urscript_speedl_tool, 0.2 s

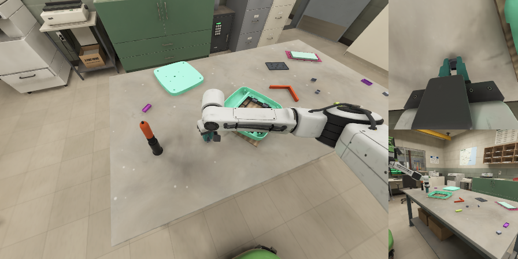R 64 549 326, 0 100 0, 93 0 38, 18. Base. Head -20 56. Camera 1333, 0 83 56, 100 0 0

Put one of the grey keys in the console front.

speedl(in_tool([-0.005, 0.036, -0.123, -0.01, 0.02, -0.09]), a=5)
rq_move(231)
set_base([0.000, 0.000, 0.00])
set_head([0.00, 0.00])
